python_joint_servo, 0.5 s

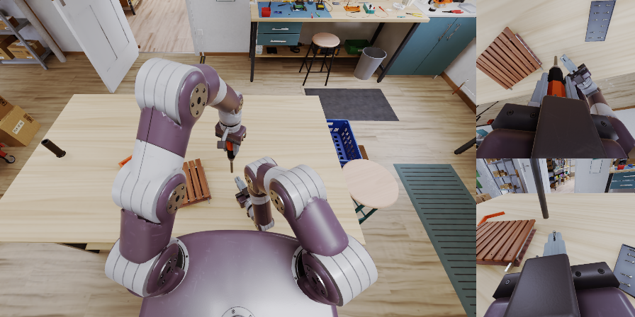R joints -29 72 51 78 0 -100 -3, 433 12 879, 87 46 -18, 48 -88 6, 2. L joints -21 38 -3 102 0 42 -5, 460 38 1083, -1 1 -100, -43 -90 0, 31. Torso joints 830. Base. Camera 14 2 1693, 55 1 -83, 2 -100 0
right.servo_j([-0.503, 1.251, 0.891, 1.363, 0.008, -1.753, -0.055])
right.gripper.move(0.002)
left.servo_j([-0.362, 0.671, -0.047, 1.788, -0.003, 0.729, -0.079])
left.gripper.move(0.031)
torso.move(0.830)
base.move(0.000, 0.000, 0.000)

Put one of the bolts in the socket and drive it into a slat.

right.servo_j([-0.550, 1.310, 0.860, 1.275, 0.008, -1.766, -0.002])
right.gripper.move(0.000)
left.servo_j([-0.362, 0.670, -0.047, 1.789, -0.002, 0.730, -0.079])
left.gripper.move(0.000)
